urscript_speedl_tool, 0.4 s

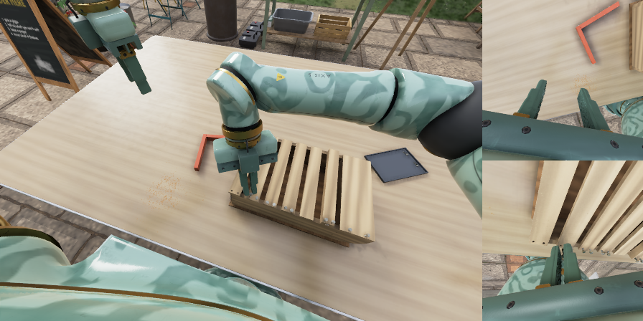R 19 353 158, 12 92 -38, 98 -4 20, 6. L -215 215 338, 0 100 -1, 67 -1 -74, 49. Base. Head 18 57. Camera 460, 0 84 55, 100 0 0

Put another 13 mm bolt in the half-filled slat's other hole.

speedl(in_tool([0.008, -0.002, 0.009, 0.00, 0.00, 0.00]), a=5) # right
rq_move(247) # right
speedl(in_tool([0.000, 0.000, 0.000, 0.00, 0.00, 0.00]), a=5) # left
rq_move(142) # left
set_base([0.000, 0.000, 0.000])
set_head([0.00, 0.00])
